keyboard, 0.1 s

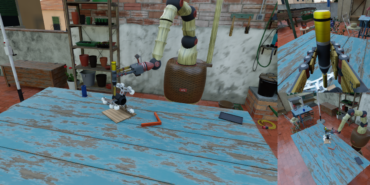R -143 371 1110, -94 20 -28, -29 0 96, 30. Base. Camera 664, 1 41 91, 100 -2 0

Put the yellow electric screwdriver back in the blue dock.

> a1 r5 w2 x30
